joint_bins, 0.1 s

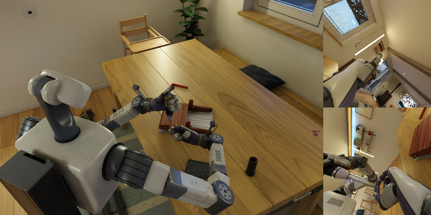R joints 28 45 -39 81 151 -84 6, 431 -167 208, -73 63 26, 62 77 -12, 0, tips 19 42 106, 19 54 107, 7 45 63, -11 43 56, -22 42 51. L joints 41 3 -48 97 123 -37 17, 396 -200 414, -71 -66 25, -70 65 -29, 0, tips 68 -94 80, 22 -49 87, 5 -44 82, -11 -42 79, -29 -46 75. Torso joints 680. Base. Camera -293 -539 1037, 68 38 -63, 43 -90 -7

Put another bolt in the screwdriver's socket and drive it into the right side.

114 129 143 137 124 140 130 0 128 128 128 128 128 128 128 128 128 128 128 128 128 128 128 128 128 128 128 128 128 128 0 128 128 128 128 128 128 128 128 128 128 128 128 128 128 128 129 128 128 128
